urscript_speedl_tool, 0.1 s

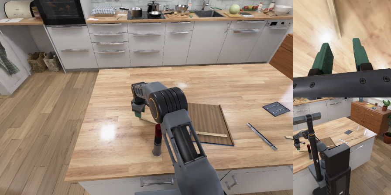R -40 669 583, 0 100 0, -41 0 -91, 39. Base. Camera 743, 0 68 73, 100 0 0

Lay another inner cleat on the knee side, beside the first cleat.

speedl(in_tool([0.141, -0.005, 0.057, 0.00, 0.00, 0.00]), a=5)
rq_move(174)
set_base([0.000, 0.000, 0.00])
